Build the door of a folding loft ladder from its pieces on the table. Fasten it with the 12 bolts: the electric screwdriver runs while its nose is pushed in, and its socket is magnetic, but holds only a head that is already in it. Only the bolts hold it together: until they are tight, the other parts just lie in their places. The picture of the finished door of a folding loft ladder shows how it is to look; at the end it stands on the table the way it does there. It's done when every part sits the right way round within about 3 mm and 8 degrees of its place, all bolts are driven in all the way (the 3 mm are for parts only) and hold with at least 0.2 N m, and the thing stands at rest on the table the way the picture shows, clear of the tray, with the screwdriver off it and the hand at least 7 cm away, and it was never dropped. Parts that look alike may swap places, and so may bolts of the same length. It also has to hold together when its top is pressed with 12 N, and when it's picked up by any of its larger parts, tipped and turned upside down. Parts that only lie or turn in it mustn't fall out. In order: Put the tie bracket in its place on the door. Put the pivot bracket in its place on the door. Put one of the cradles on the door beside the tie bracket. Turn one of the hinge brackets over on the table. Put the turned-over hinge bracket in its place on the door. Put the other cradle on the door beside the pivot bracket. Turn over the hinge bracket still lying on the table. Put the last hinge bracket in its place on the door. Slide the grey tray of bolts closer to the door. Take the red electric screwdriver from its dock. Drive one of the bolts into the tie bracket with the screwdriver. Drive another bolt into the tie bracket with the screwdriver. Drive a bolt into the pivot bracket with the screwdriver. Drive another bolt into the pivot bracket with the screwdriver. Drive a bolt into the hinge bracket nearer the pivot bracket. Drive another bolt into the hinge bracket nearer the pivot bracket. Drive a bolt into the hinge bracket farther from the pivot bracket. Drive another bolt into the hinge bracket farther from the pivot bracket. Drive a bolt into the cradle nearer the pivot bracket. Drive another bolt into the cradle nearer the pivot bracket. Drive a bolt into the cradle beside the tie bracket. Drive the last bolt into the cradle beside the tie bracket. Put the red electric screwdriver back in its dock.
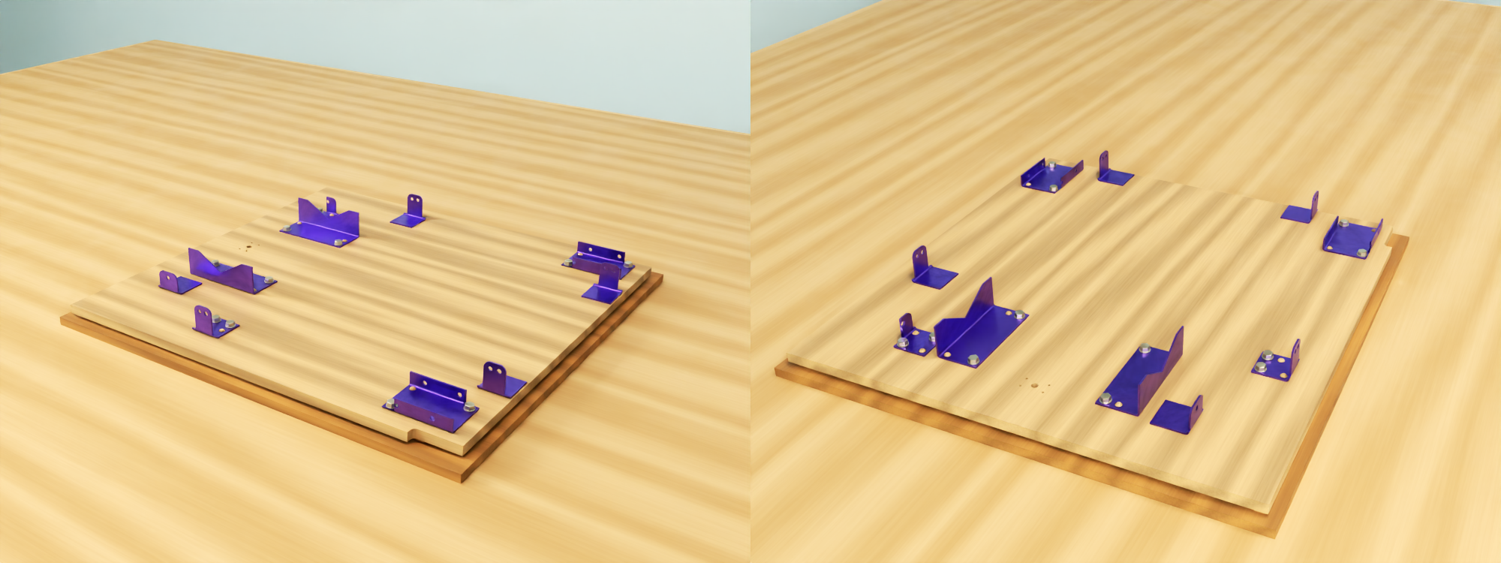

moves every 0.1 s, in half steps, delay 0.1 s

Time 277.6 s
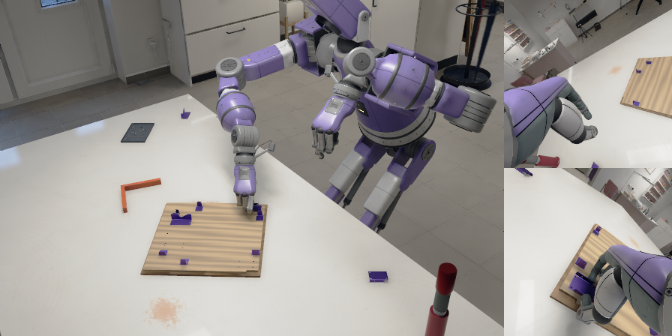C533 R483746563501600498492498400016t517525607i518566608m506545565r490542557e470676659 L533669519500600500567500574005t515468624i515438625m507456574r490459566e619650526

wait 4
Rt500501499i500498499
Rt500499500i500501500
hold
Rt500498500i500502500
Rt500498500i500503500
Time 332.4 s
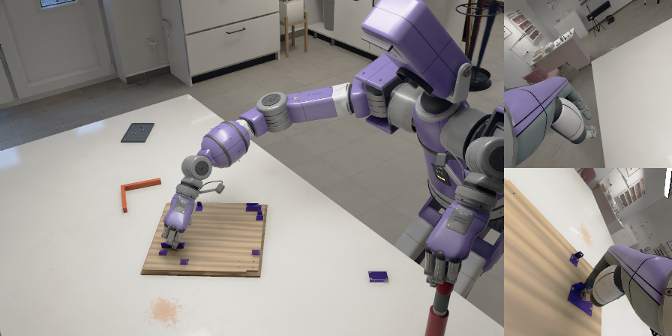C533 R431741522466594495483488402000t515540624i517552625m507544567r490542559e505678592 L570669412500600500567500575005t515468624i515438625m507456574r490459566e656649421

R503502495
R503502497
R504504501
R505504503t503505498
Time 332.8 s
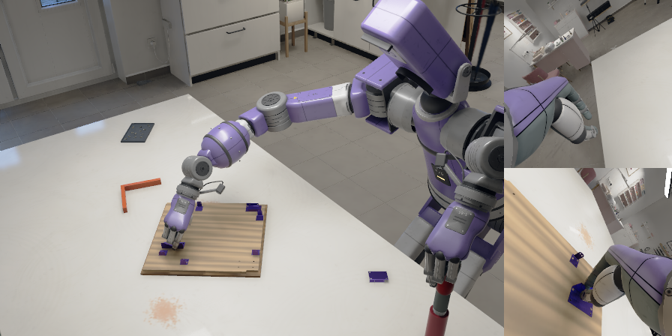C533 R431741521466594495483488402000t514539624i517551625m507544567r490542559e505678592 L570669412500600500567500575005t515468624i515438625m507456574r490459566e656649421

R503502503
R501502504500500500500t504504499i500495499
R499502502
R498502499
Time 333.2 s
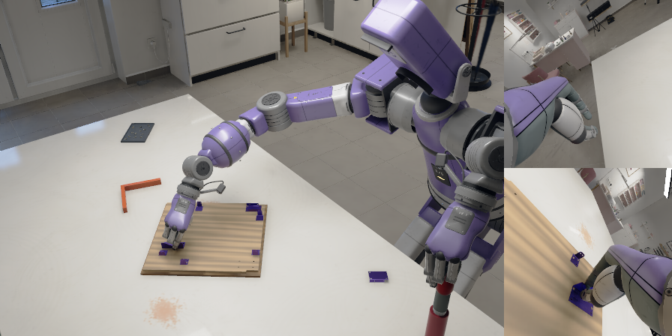C533 R431741522465594495483488402000t515541624i517553626m507544567r490542559e505678592 L570669412500600500566500575005t515468624i515438625m507456574r490459566e656649421

hold
Ri501494498
hold
Ri501495498
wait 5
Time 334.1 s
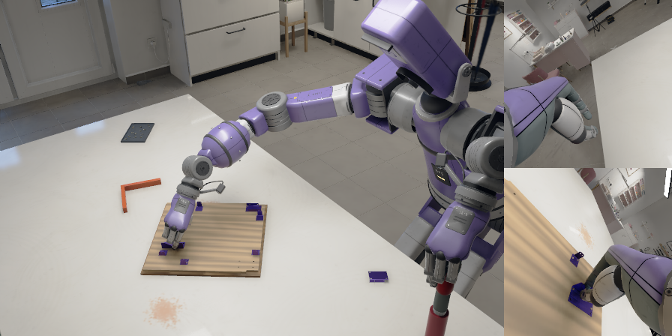C533 R431741522466594495483488402000t515540624i516552626m507544567r490542559e505678592 L570669412500600500567500575005t515468624i515438625m507456574r490459566e656649421

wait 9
Rt501502499i500497499
Rt501500500i500499500
Rt500499500i500501500
Rt500498500i500502500
Rt500497500i500502499
Rt501496501i500503500
Rt501491501i499507500m500500502r500499503
Rt501490501i499507500m500499505r500499505
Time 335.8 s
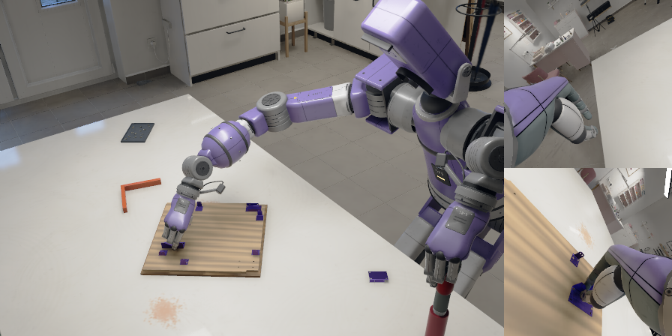C533 R431741522466594495483488402000t515539623i517554625m507544567r490542559e505678592 L570669412500600500567500575005t515468624i515438625m507456574r490459566e656649421

Rt501489501m499500505r500499505
Rt501490501m500499504r500499504
R499500502t501493501m500500503
R499494502
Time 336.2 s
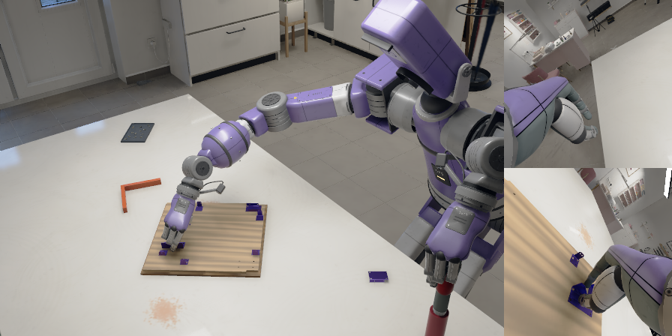C533 R431741521466594495483488402006t515531624i516561625m506544572r490541564e505678592 L570669412500600500567500575005t515468624i515438625m507456574r490459566e656649421

R498480500r500500501
R498458499t501499500
R497448497t500505500
R498454499
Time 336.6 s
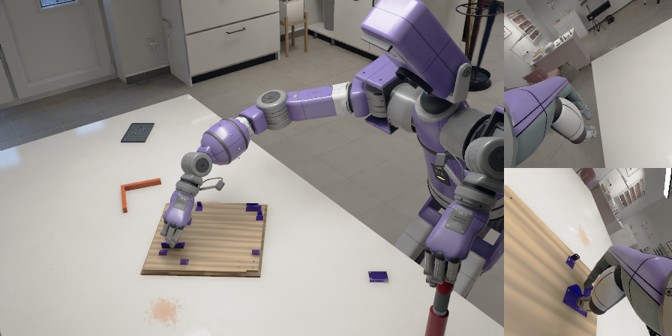C533 R431737521466594495483488402011t516526625i516561625m507544574r490540566e504676593 L569669412500600500567500575005t515468624i515438625m507456574r490459566e656649421

R500468498t499505500
R500484500
hold
hold
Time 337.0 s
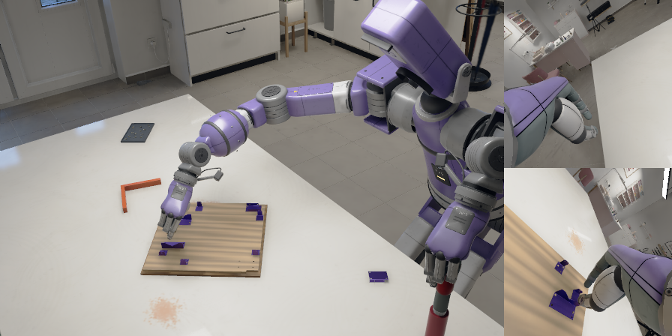C533 R431730521465594495483488402006t515532624i516561625m507544574r490540566e504673594 L570669412500600500567500575005t515468624i515438625m507456574r490459566e656649421

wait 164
Rt500495501i499507502
Rt500482503i499521503
Rt500467501i499535500
Rt500463498i500536497
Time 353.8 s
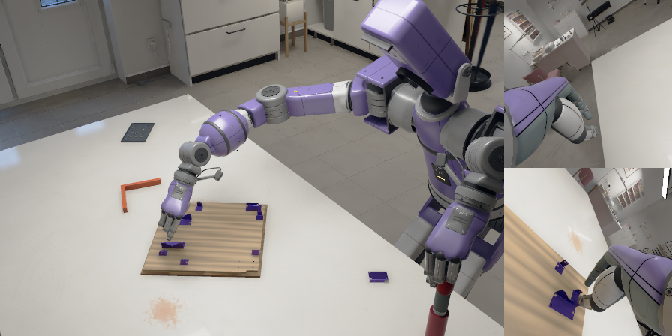C533 R431730521465594495483488402015t515526626i515569627m507544574r490540566e504673594 L570669412500600500567500575005t515468624i515438625m507456574r490459566e656649421

Rt501472496i501524496
hold
Rt500495498
hold
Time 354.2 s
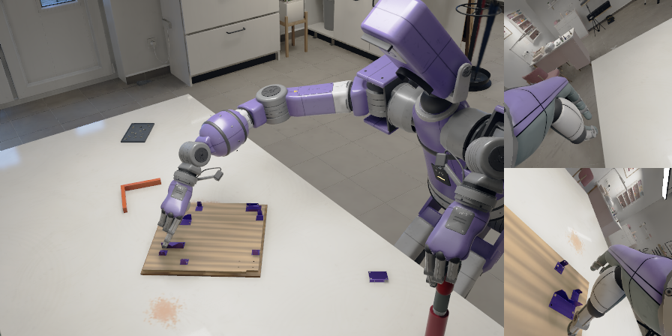C533 R431730521465594495483488402070t515489624i515605624m507544574r490540566e504673594 L570669412500600500567500575005t515468624i515438625m507456574r490459566e656649421

hold
R502500500t500508501i500497501
R514498497500500498500t500514502i500492502
R529496493501500496500t500515499i500489501
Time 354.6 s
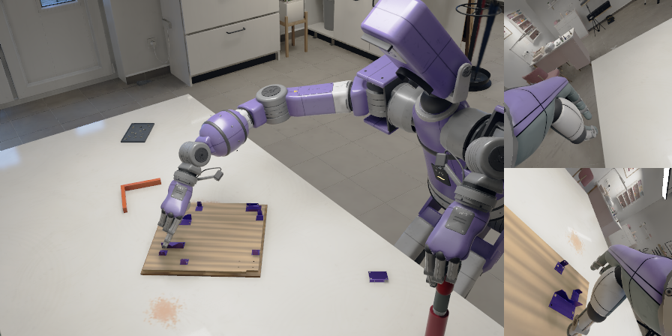C533 R431730521465594495483488402070t515490623i515605624m507544574r490540566e504673594 L570669412500600500567500575005t515468624i515438625m507456574r490459566e656649421

R549494491501498494500t500514492i500487499
R566492485500498492500t500513485i500489494e506476527
R583490477501498487500t501510485i500488486
R596488472503496485500t501507490i501488484
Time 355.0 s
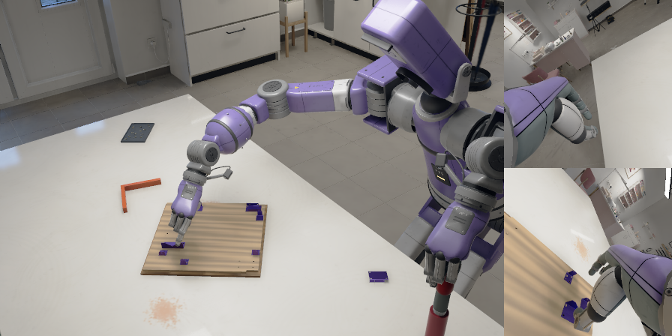C533 R440729519469595495483489402041t515510617i515589623m507544574r490540566e505670599 L570669412500600500567500575005t515468624i515438625m507456574r490459566e656649421

R601490475503496485500t501505495i501490488
R601488475501496485500t500503498i500497495
R605492474501496485500t500503499
R603496474503496485500t500504499i500499499r500500499
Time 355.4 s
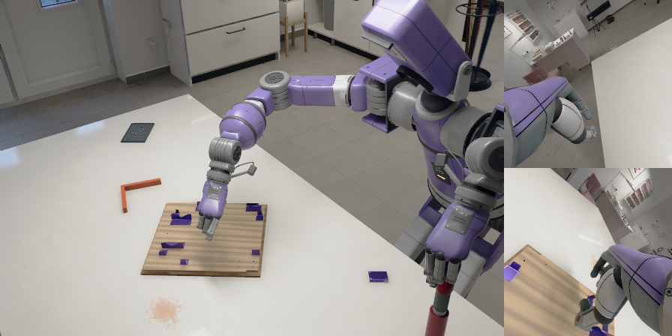C533 R461726514479598496485492401027t517518607i516576607m507544574r490540566e507667604 L570669412500600500567500575005t515468624i515438625m507456574r490459566e656649421

R607498473502496483500t500507499i500496499m500500497r500500497e500492502
R603500474500496484500t500509498i501493498
R603500474501496485500i501494499m500500497r500500497
R605502474503496485500t500495501i500502501m500500503r500500502
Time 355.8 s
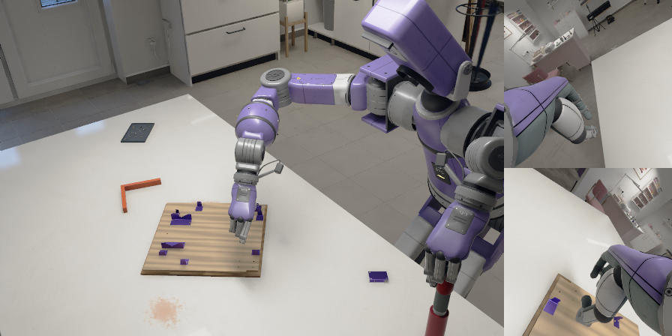C533 R483726508489599496486495401019t516525605i517573606m507544572r490540564e507665605 L570669412500600500567500575005t515468624i515438625m507456574r490459566e656648421

R602504472503496485500r500500503
R602508472501496485500e491506478
R603512474501496485500
R603514476501496485500
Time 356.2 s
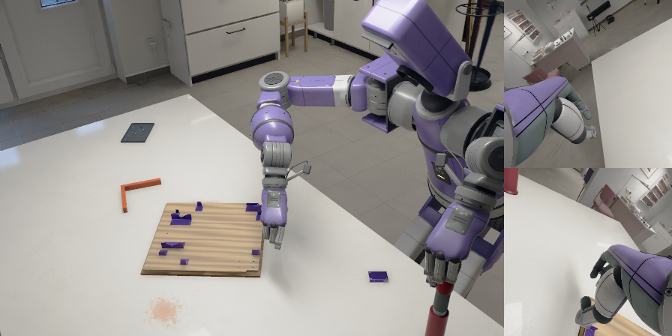C533 R506727503499600498488497401023t516520606i517574607m507544574r490540566e506667602 L570669412500600500567500575005t515468624i515438625m507456574r490459566e656649421

R605514474500496484500
R603516474500496484500
R603520474501496485500e491526451
R601520475499496486500
